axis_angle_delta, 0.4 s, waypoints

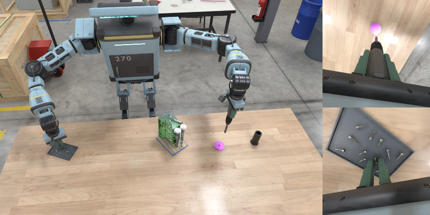R 470 -452 16, 0 0 -100, 41 -91 0, 11. L 538 501 282, 0 0 -100, -100 -7 0, 31. Base. Camera 1338 77 1191, -69 6 -72, 9 100 0

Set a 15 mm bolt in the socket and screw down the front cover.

right position: 0.0 -0.1 -0.1; rotation: 0.07 -0.98 -0.18 0.1; gripper: 0.0
left position: 0.0 0.0 0.1; gripper: 0.0
